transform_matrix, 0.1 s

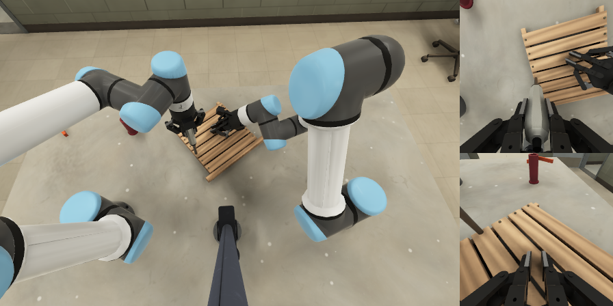R 425 31 52, 11 77 -63, 99 -13 1, 15. L 320 116 205, 0 0 -100, 38 -93 0, 27. Camera -97 -3 844, 45 -2 -89, -5 -100 0
right matrix: 0.078 0.991 0.106 0.425 0.629 -0.131 0.766 0.031 0.773 0.007 -0.634 0.052; gripper: 0.015
left matrix: 0.927 0.376 0.001 0.320 0.376 -0.927 -0.005 0.116 -0.001 0.005 -1.000 0.205; gripper: 0.027

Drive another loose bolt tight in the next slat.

right matrix: 0.079 0.991 0.108 0.425 0.635 -0.134 0.761 0.031 0.769 0.009 -0.639 0.048
left matrix: 0.927 0.374 0.000 0.320 0.374 -0.927 -0.007 0.116 -0.002 0.007 -1.000 0.202; gripper: 0.017
